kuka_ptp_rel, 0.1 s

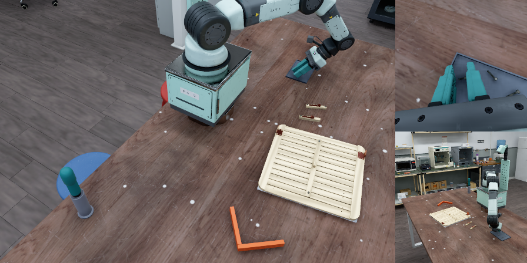R joints -58 80 -3 59 18 82 13, 214 392 24, -56 -38 -74, -56 83 0, 22. Camera 485 -837 903, -37 57 -73, 84 54 0

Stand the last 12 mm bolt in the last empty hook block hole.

PTP_REL {A1 -0.90, A2 -1.61, A3 -0.10, A4 1.80, A5 -1.57, A6 -1.37, A7 -2.01}
